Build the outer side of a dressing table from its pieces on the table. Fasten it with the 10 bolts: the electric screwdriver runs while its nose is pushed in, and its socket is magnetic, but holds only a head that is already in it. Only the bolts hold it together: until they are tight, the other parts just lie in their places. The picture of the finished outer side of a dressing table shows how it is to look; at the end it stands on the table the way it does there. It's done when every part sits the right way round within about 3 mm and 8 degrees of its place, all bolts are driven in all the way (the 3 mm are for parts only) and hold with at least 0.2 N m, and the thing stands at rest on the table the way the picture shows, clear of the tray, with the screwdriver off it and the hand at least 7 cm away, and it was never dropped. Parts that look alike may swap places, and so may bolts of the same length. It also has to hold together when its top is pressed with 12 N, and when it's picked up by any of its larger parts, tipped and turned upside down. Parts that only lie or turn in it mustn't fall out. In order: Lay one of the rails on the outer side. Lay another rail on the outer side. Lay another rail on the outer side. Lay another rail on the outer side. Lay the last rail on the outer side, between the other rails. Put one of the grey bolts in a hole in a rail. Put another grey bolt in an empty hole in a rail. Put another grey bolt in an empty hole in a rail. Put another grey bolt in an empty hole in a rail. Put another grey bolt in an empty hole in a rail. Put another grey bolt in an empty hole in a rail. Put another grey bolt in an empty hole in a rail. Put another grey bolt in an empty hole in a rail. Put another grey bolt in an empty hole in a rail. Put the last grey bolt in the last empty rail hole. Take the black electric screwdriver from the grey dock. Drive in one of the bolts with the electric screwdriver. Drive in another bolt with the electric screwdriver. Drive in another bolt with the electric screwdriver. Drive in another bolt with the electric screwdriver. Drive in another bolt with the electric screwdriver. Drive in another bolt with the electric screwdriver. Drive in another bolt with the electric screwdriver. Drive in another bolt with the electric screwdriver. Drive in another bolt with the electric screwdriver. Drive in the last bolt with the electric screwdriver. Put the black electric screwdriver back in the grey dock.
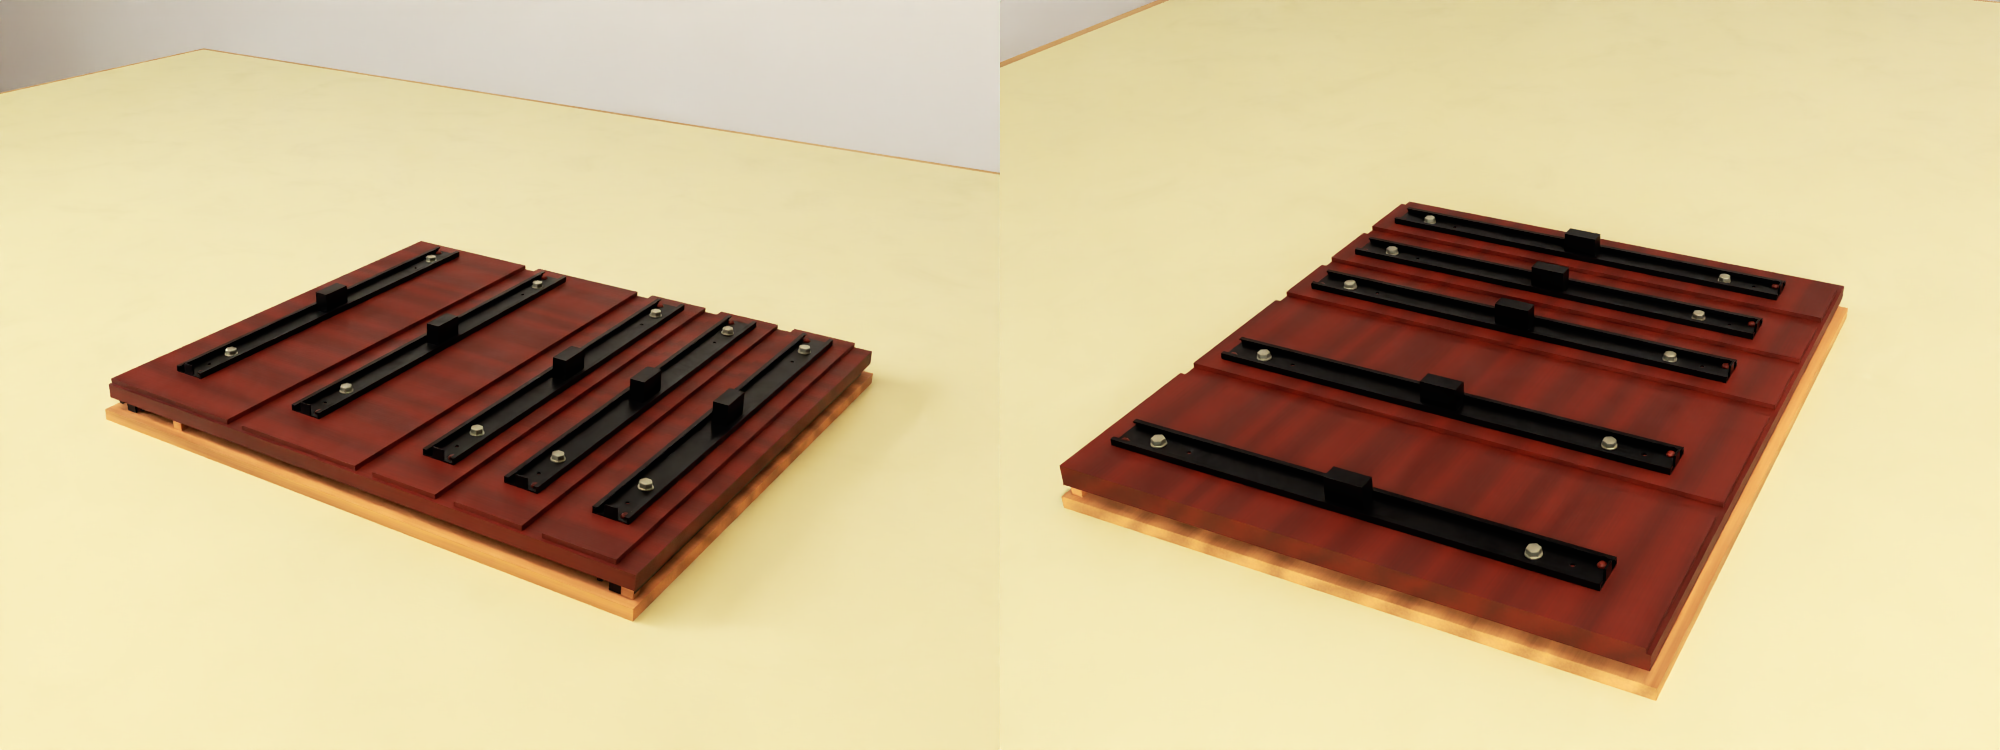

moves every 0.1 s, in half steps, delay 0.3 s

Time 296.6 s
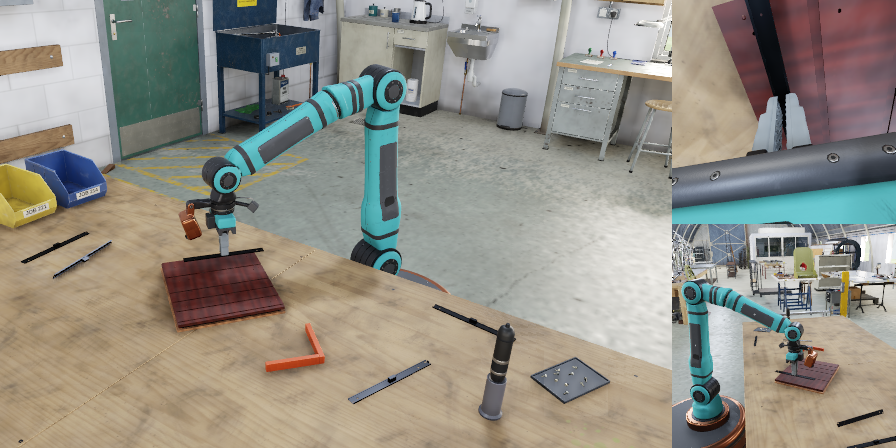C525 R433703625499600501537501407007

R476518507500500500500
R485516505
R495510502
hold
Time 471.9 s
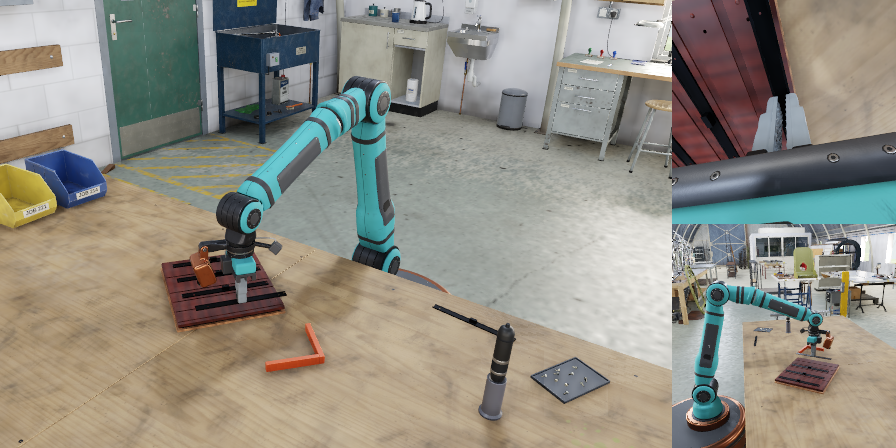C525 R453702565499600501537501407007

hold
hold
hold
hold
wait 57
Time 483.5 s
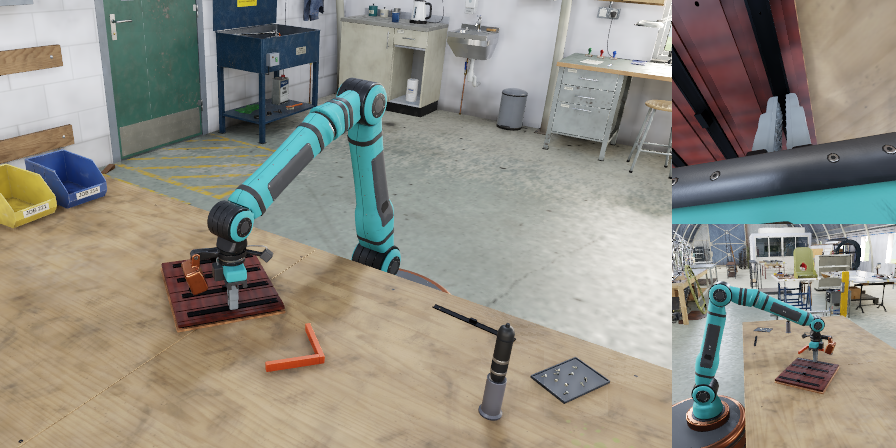C525 R448709567499600502537502407007

R502502501
R502504501
R502498501
hold
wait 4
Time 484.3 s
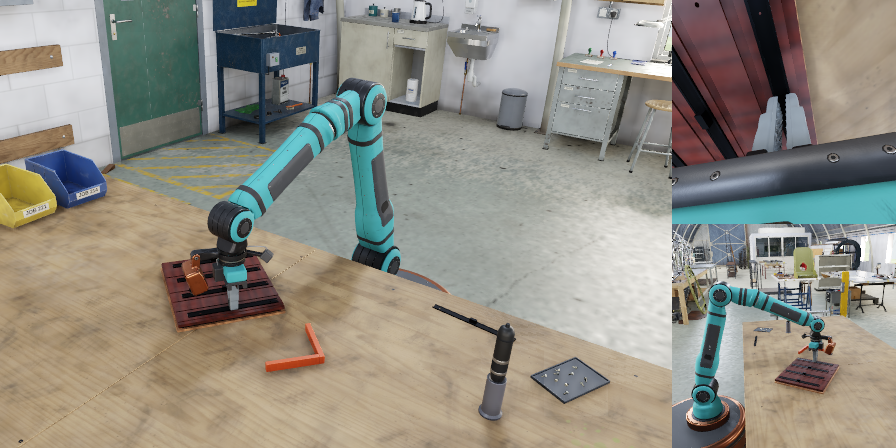C525 R448709567499600502536502407007

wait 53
R500498500500500500517
hold
hold
hold
hold
hold
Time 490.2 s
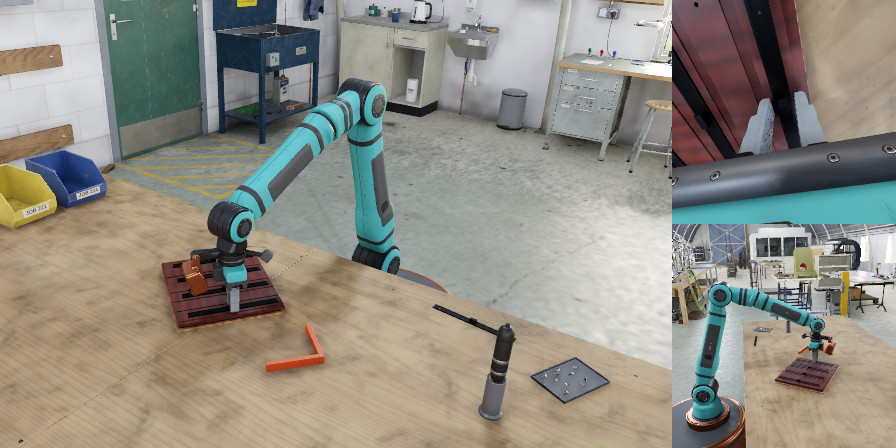C525 R448709567499600502536502407024

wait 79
R501494503
R501474503
R505450504500498500504
R533436504500486500500
R568436503500474500500
R600454505500462500500
R614468507500456500500
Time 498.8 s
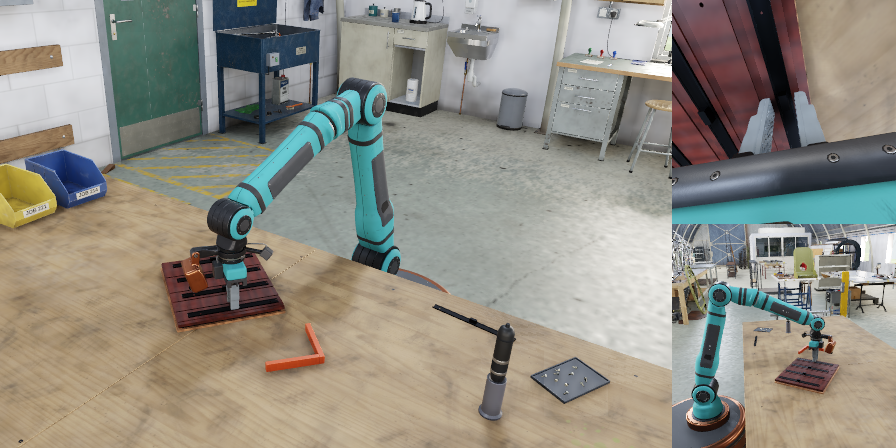C525 R448706567499600502537502407025

R621486506500452500500
R624496505501452498500
R626500504501452498504
R628500501501452498503
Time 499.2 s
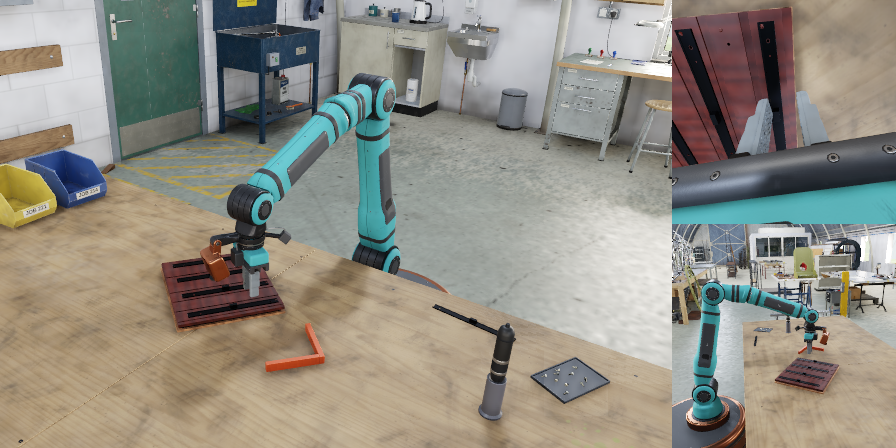C525 R461697568499600502553502415028

R626498500500452500500
R622498499500452500500
R620498499500452500500
R620500500499452498500
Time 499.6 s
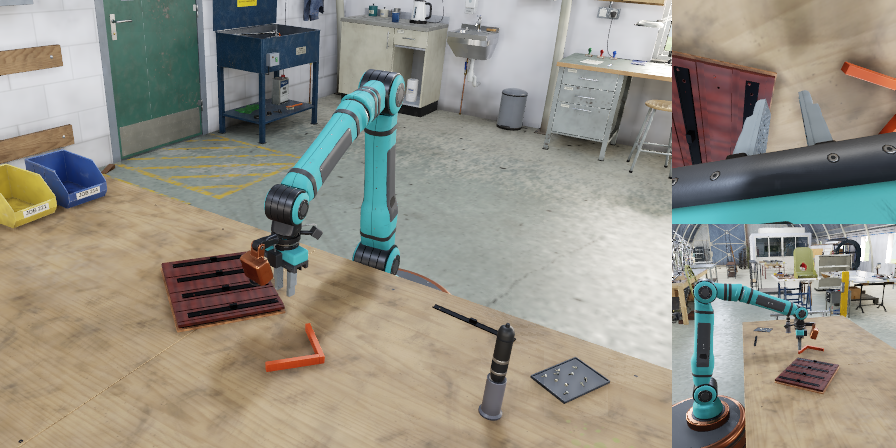C525 R482697568499600502575502434032

R623502503499452498500
R623502502499452498504
R624502504501452497500
R624500502501452498500
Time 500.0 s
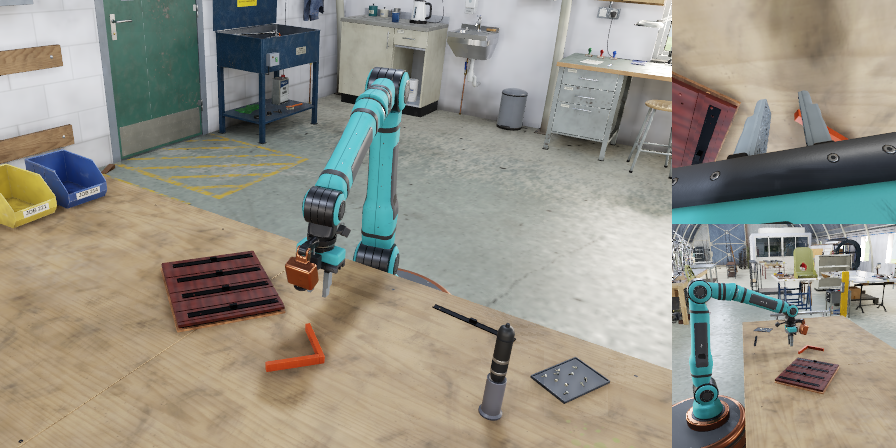C525 R503697568497600502591503458031

R624500505502452498500
R623500508500452500503
R621498507500452498500
R622494505500454498500
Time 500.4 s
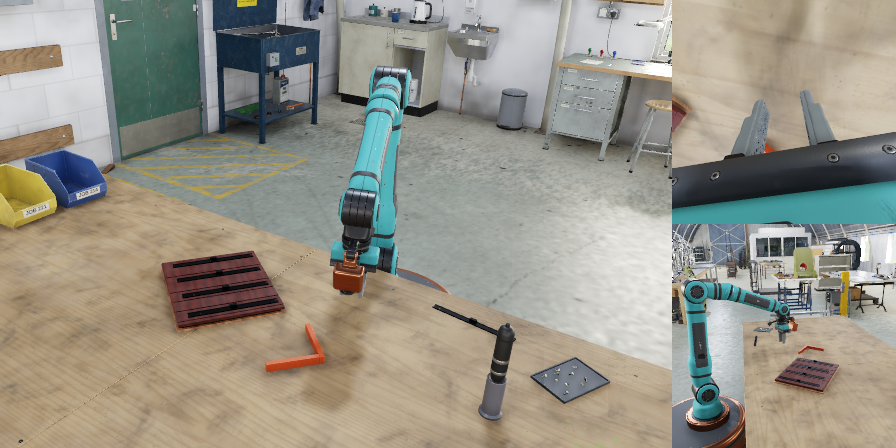C525 R523698568498600502599503485035

R620494502500454498500
R619494500500452498500
R618494502500452498500
R618494502501452498504
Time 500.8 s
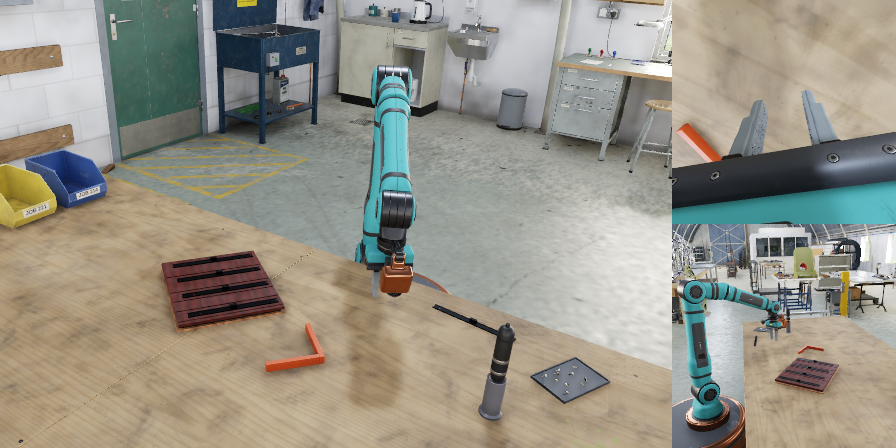C525 R544698569497600501599503513038

R618496504501452498500
R618496504501452498500
R621496503501452498500
R621498503501454498500
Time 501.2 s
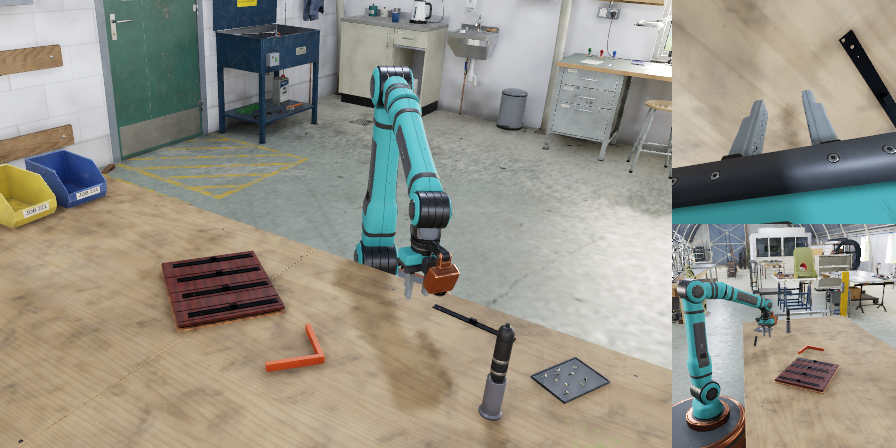C525 R561697569497600501593503537038

R615504502500456497500
R602512503500462497505
R574522501500472497500
R542530502500484497497
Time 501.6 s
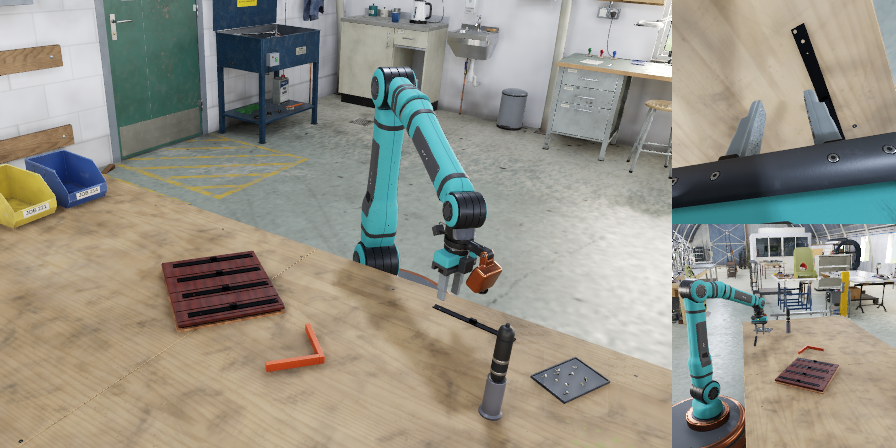C525 R583697569496600501576502564042

R517530501
R505522503
R503512503
R501506502500500500500
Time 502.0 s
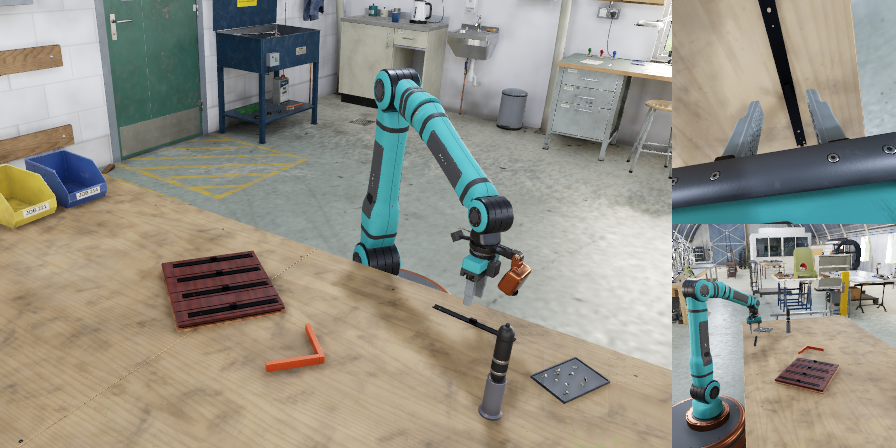C525 R597700569497600500563502577044

R501502502
hold
hold
hold
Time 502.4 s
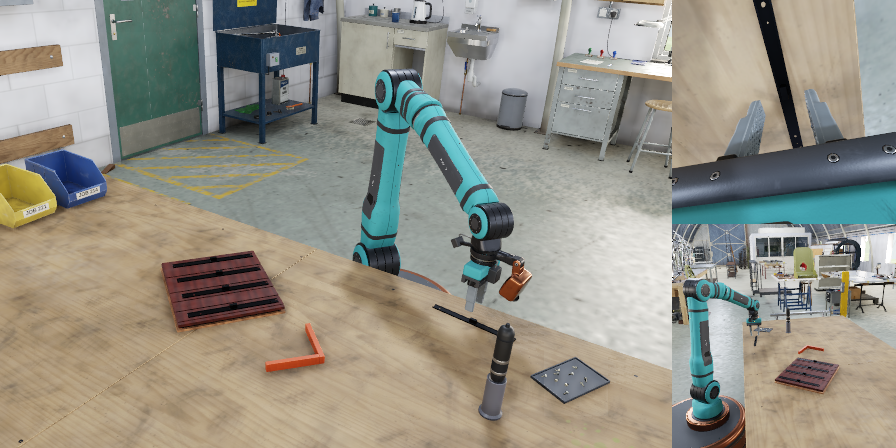C525 R598703569498600500563501578044

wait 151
R500500503500500500488
R502512499
R505526496499502498485
R506540495
R506544495497502497500
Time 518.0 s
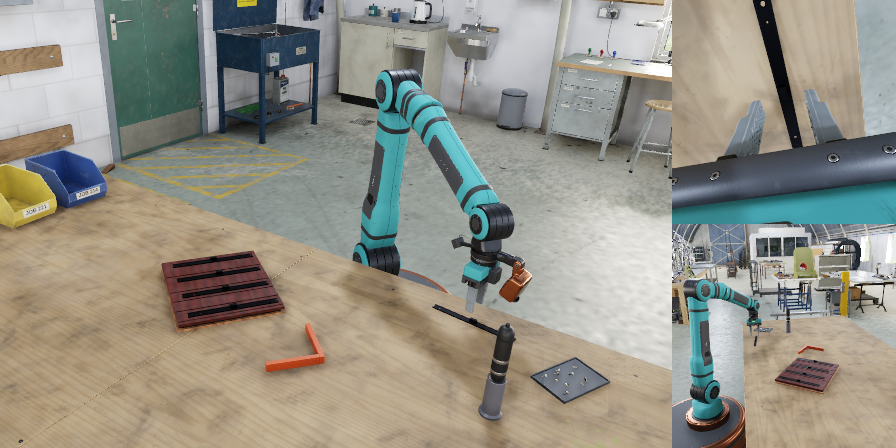C525 R598704569498600501563501578044

R503540497
R502530499
R500516500
hold
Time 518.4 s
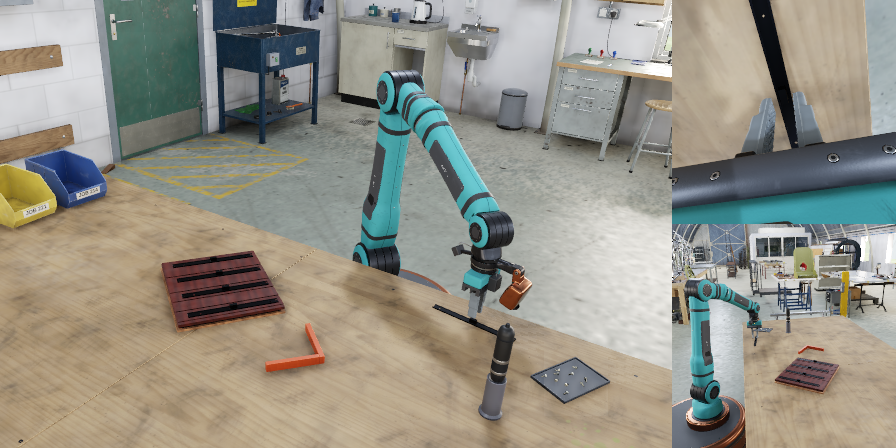C525 R599710568498600500563501577021

hold
R500498503500500500479
hold
hold
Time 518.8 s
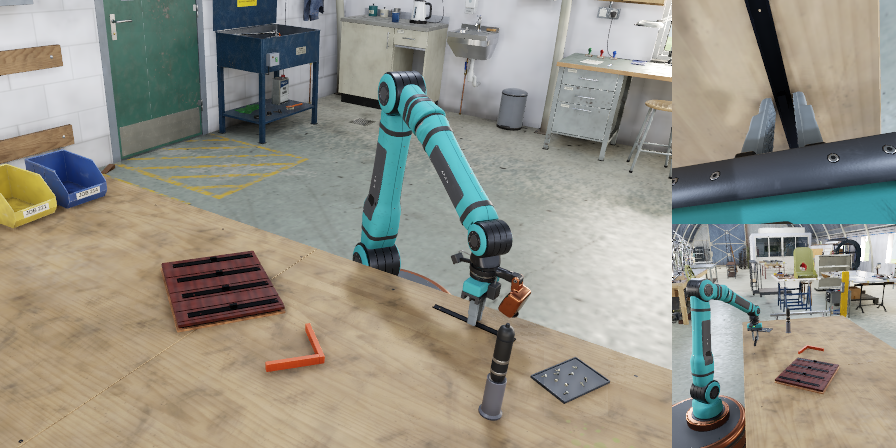C525 R600714568499600500563501577021

hold
hold
hold
hold
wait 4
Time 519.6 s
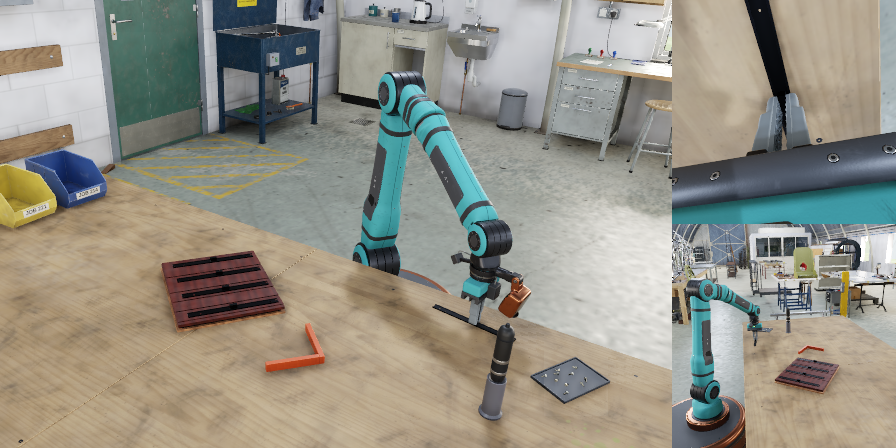C525 R600714568499600500563501577007

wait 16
R498490501
R498470501
R496444501
R484414505500506500500
R464404506500514500500
R432418509500528500500
R409444508498538501500
